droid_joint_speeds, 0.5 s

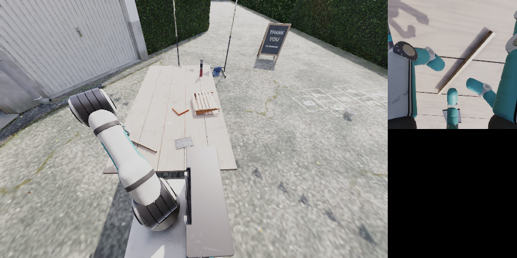R joints 52 46 85 0 50 86, 442 -482 924, -1 0 -100, -74 -67 0, 46, tips 0 -31 132, 113 -36 129, 18 25 132, -18 25 132, -112 -36 130. Torso joints 723. Base. Head -92 49. Camera -61 106 1667, -2 -66 -75, -100 3 0

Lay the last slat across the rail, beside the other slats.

[0.20, 0.05, 0.22, 0.40, -0.65, -0.93, 0.71, 0.000, 0.000, 0.000, 0.000, 0.000, 0.000, 0.000, 0.000, 0.000, 0.000, 0.000, 0.000, 0.000, 0.000, 0.000, 0.000, 0.000, 0.000, 0.000, 0.00, 0.00]
